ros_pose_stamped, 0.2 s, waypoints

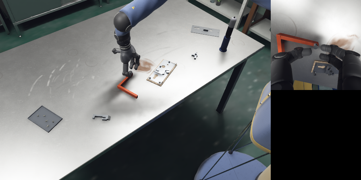R 821 -19 42, -15 -10 -98, 15 -99 8, 22, tips 0 -23 158, 15 22 160, -15 21 160. Base. Camera 305 797 997, 34 -56 -76, -86 -52 0
pose: {position: {x: 0.8211, y: -0.0193, z: 0.0419}, orientation: {x: 0.994, y: 0.070, z: -0.076, w: 0.045}}
gripper: {position: 0.0220}
thumb: {thumb_x: 0.0000, thumb_y: -0.0230, thumb_z: 0.1585}
index: {index_x: 0.0152, index_y: 0.0218, index_z: 0.1604}
middle: {middle_x: -0.0152, middle_y: 0.0213, middle_z: 0.1602}
base: {forward: 0.0000, left: 0.0000, turn_left: 0.000}

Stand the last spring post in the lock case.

pose: {position: {x: 0.8208, y: -0.0205, z: 0.0290}, orientation: {x: 0.994, y: 0.070, z: -0.077, w: 0.046}}
gripper: {position: 0.0216}
index: {index_x: 0.0152, index_y: 0.0212, index_z: 0.1602}
middle: {middle_x: -0.0152, middle_y: 0.0213, middle_z: 0.1601}
